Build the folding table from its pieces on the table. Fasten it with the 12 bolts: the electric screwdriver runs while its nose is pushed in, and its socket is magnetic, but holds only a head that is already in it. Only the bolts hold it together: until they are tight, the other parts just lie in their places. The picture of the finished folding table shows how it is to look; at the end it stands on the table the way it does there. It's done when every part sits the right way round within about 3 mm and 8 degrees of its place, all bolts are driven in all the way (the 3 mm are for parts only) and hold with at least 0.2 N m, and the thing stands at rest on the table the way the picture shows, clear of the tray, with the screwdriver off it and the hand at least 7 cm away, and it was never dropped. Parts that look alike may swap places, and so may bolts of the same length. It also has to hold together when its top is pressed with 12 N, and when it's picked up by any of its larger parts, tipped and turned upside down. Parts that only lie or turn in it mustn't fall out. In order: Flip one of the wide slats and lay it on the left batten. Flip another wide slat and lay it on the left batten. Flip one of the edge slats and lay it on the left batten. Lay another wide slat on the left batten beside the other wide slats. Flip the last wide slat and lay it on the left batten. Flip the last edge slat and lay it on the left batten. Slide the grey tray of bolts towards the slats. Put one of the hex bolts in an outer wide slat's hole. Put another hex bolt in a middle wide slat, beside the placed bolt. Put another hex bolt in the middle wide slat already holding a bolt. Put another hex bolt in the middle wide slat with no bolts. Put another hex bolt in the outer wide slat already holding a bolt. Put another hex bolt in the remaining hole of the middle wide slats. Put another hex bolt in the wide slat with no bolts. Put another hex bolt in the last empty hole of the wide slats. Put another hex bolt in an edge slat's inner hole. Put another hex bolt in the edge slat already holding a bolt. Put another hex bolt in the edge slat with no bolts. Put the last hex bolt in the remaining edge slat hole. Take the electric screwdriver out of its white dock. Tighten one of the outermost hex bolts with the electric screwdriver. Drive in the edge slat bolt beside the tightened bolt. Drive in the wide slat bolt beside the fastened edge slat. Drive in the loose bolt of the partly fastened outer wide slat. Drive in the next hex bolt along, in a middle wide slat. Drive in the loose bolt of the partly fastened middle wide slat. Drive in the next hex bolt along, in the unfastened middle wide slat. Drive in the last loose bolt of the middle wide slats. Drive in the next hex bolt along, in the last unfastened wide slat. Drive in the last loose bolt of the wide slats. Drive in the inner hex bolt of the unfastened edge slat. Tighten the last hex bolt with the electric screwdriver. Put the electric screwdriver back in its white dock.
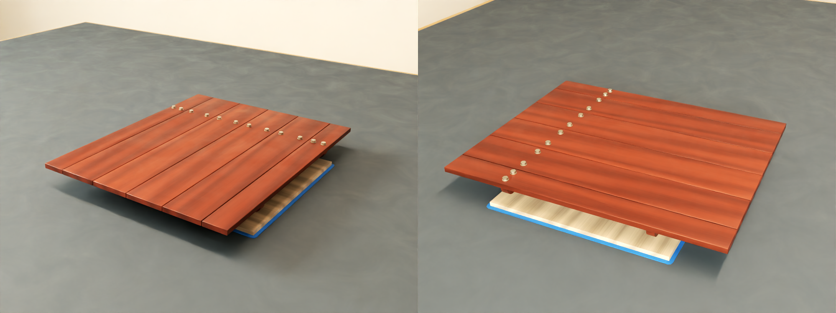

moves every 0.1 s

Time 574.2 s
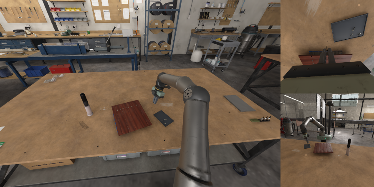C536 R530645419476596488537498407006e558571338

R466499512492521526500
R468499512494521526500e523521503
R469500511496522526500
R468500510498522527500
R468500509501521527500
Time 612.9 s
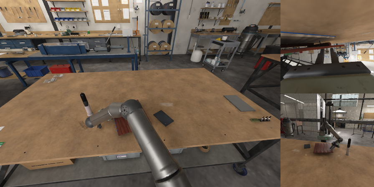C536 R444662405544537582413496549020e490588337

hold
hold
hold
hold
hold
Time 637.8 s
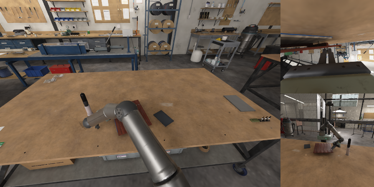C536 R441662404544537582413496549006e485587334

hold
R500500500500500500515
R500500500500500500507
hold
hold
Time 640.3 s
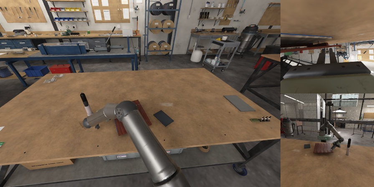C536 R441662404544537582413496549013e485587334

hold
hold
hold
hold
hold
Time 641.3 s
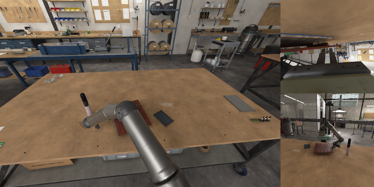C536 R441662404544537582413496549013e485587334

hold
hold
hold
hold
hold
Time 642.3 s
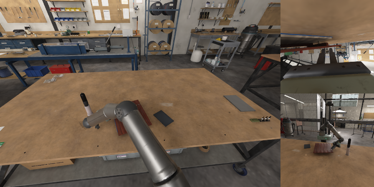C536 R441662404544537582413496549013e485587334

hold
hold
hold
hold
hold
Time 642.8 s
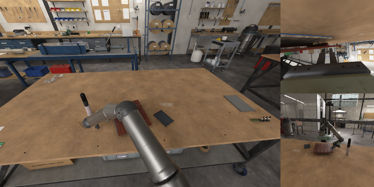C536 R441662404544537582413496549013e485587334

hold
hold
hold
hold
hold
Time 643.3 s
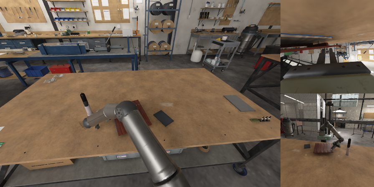C536 R441662404544537582413496549013e485587334

hold
hold
hold
hold
hold
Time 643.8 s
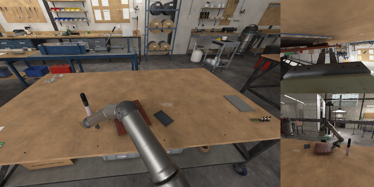C536 R441662404544537582413496549013e485587334

hold
hold
hold
hold
hold
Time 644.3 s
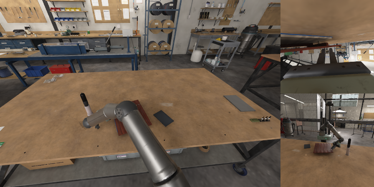C536 R441662404544537582413496549013e485587334

hold
hold
hold
hold
hold
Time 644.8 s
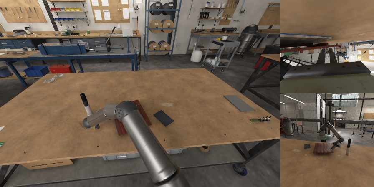C536 R441662404544537582413496549013e485587334

hold
hold
hold
hold
hold
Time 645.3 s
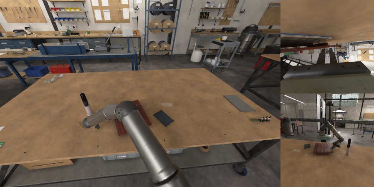C536 R441662404544537582413496549013e485587334

hold
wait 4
R500493500
R500482500499501500500
R501472495495506503500
R503467489490513507500
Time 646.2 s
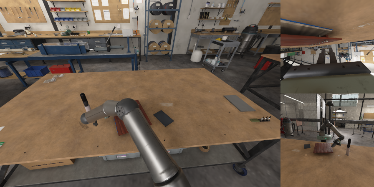C536 R441652403548543577416496555013e486582332

R503465484486518511500e510485499
R503467481484521513500
R502468480484522515500
R500467480485522516500
R500466481487523517500
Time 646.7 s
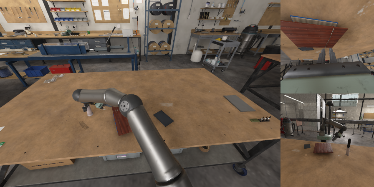C536 R441632394555574539445496583013e490576332

R499466481489523518500
R499466482490522520500
R499466483492522520500e517490503
R498465483494523521500
R498465483495523521500
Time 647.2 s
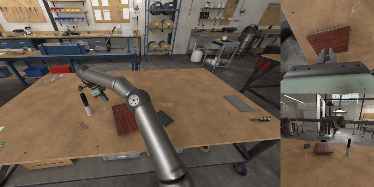C536 R441614387534594509482497598013e498570332

R498464485497522521500
R497466487499521521500
R497473490500518517500
R498481493501513512500
R498491496500507507500
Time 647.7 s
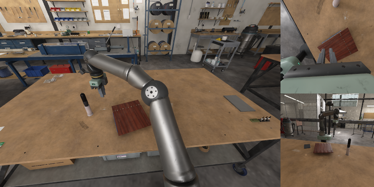C536 R441596381501600501518499598013e513558329

R500496498
hold
hold
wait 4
B500501500
B500507500
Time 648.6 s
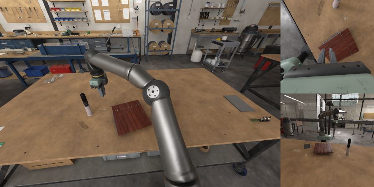C536 R440596381500600501519499598013e514557329

B500518500
B500532500
B500544501
B500553501
R499500500 B501559501
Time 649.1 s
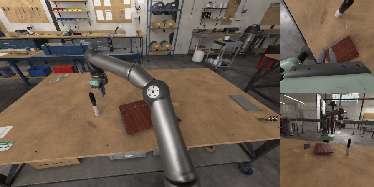C536 R440596381500600500519500598013e511557328

B501561500
B500561500
B500558501
B500552501
B500543500
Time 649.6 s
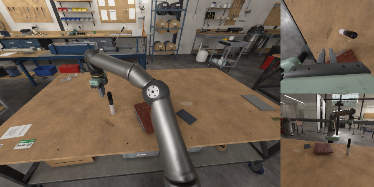C536 R440596381500600501519499598013e515557329

B500532500
B500519500
B500507500
hold
hold
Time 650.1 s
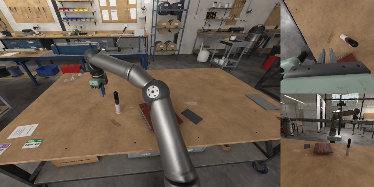C536 R440596381500600501519499598013e514557329

hold
hold
hold
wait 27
R500500501500501500540
R502502507501505503540
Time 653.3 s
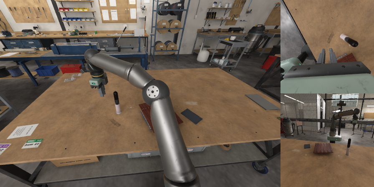C536 R440596381500600501520499598027e514557329

R503504515501511506540
R506504525503519509537
R506505533504525511500
R507505538506527512500
R507506540508528511500
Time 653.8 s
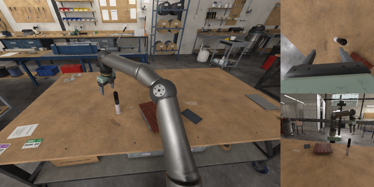C536 R445598398483598512558500581080e521557330

R508506539509528511500
R509508538510528510500e512497500
R508516534509524508500
R507524528509520506500
R505531518507514504500
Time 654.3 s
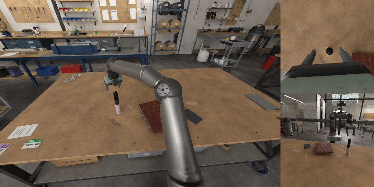C536 R450607415480591537588501547080e526556330

R503535509504507502500
R501538504
R500537500500501500500
R500531499
R500524500
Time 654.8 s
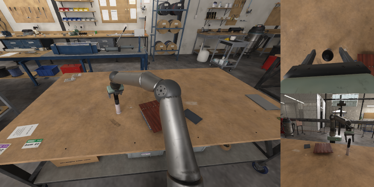C536 R451626417480590539590501543080e526559333

R501516500
R500509500e502504503
hold
R500501500
hold
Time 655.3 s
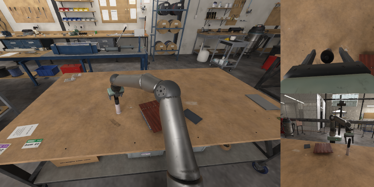C536 R451629417480590539590501543080e526561334

hold
hold
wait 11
R500500500500500500460
R500500500500500500460
R500500500500500500460
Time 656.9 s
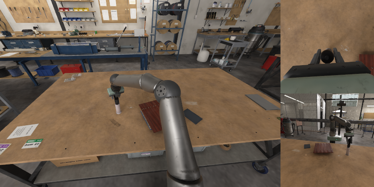C536 R451629417481590539590501543034e526560334

R500500500500500500460
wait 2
R499498500
R499490501
R498478501
R499464500
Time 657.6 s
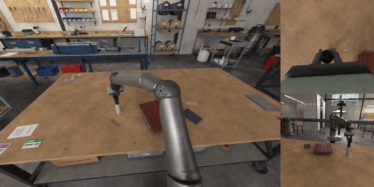C536 R450625417481590539590501543034e526560333

R500455499
R501451500
R503451501e499493494
R513456501500503500500
R527464501501507500500
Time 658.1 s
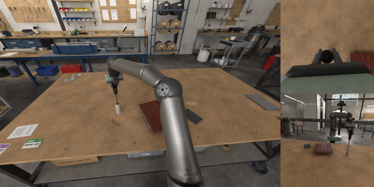C536 R453600417481590539591501542034e526554329

R539478500501510500500
R547491500500512500500
R550498500500512500500e525486485
R549499499500512500500
R549499498500513500500
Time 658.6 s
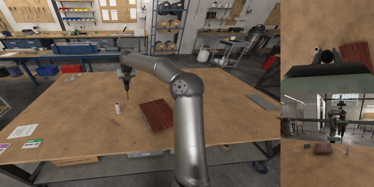C536 R477594417490590543598501522034e537545320

R549500497499513500500
R548502498499512500500
R545506498500511500500
R534514498500509499500
R523522499500506499500e509500499
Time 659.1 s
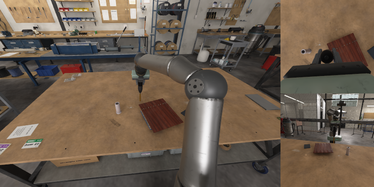C536 R501598416499590544600501500034e544540312

R511526500
R504525499
R500524500500500500500
R500523501
R501521500
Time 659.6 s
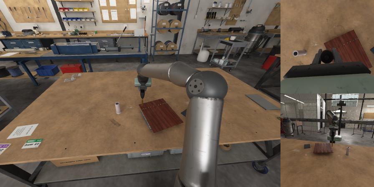C536 R504612416500590544600501498034e546542314

R500517500
R499511499
R500506499
R501502499
R500501499
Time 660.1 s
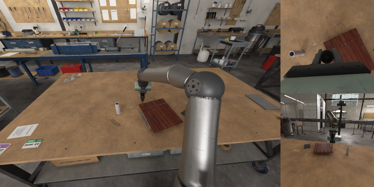C536 R505618416500590544600501498034e546543315

hold
R500500500
hold
hold
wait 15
R501498499
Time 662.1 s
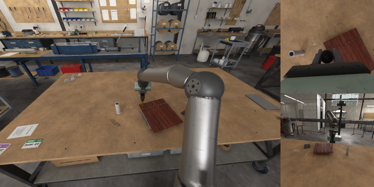C536 R505619416500590544600501498034e546543315

R501499499
hold
R500500500
R500500499
R500501499
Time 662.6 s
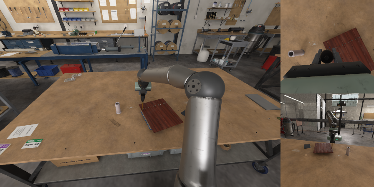C536 R505619416500590544600501498034e546543315

R500501500
hold
R500500500
R500501500
hold
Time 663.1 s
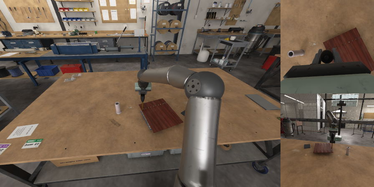C536 R505619416500590544600501498034e546543316

R500502500
R500504500
R500505500
R500505500
R500506500
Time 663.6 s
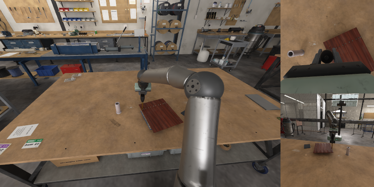C536 R505620416500590544600501498034e546543316

R501507500
hold
hold
hold
hold
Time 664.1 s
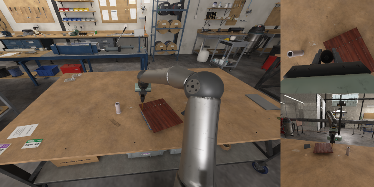C536 R505621416500590545600501498034e546543316

hold
R501505500
hold
R500505500
hold
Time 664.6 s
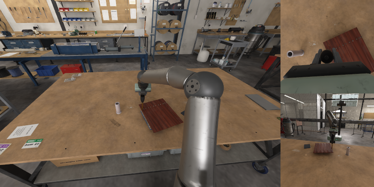C536 R504621416500590544600501498034e546543316

hold
hold
hold
hold
hold
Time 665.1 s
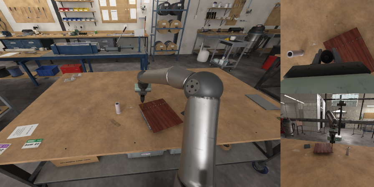C536 R504621416500590544600501498034e546543316

hold
R501505500
hold
hold
hold
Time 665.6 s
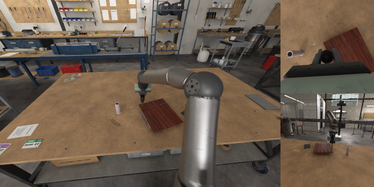C536 R505621416500590544600501498034e546543316

hold
hold
R501505500
hold
hold
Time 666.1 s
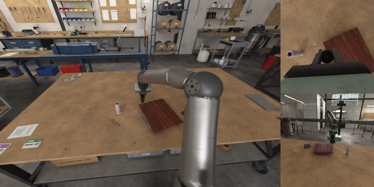C536 R505622416500590544600501498034e546543316

hold
hold
R500505500
hold
hold
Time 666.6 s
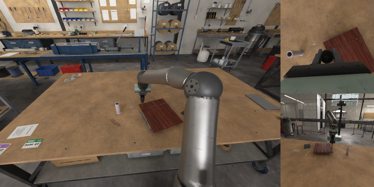C536 R504622416500590544600500498034e546543316

R501505499
hold
hold
R501505500
hold
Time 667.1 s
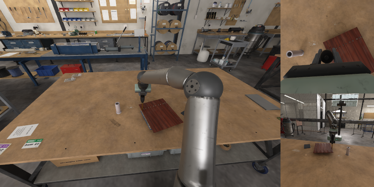C536 R505622416500589545600501498034e546543316

hold
hold
hold
hold
hold
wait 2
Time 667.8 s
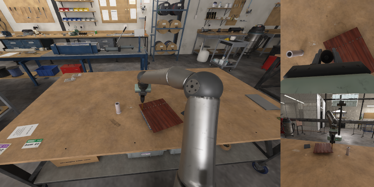C536 R505622416500590545600501498034e546543316

hold
hold
hold
hold
hold
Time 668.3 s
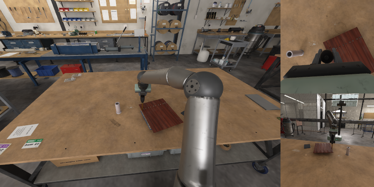C536 R505622416500590545600501498034e546543316

hold
hold
hold
hold
hold
hold
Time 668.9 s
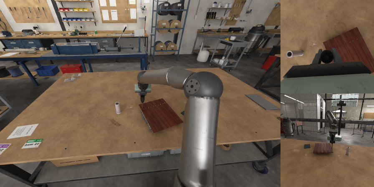C536 R505622416500590545600501498034e546543316

hold
hold
hold
hold
hold
R501504500
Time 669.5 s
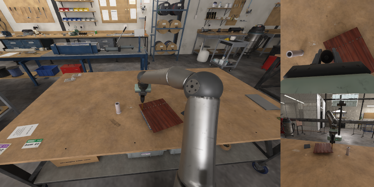C536 R505622416500590545600501498034e546543316

R501501500
R501497499
R501492499
R501488500
R503487501
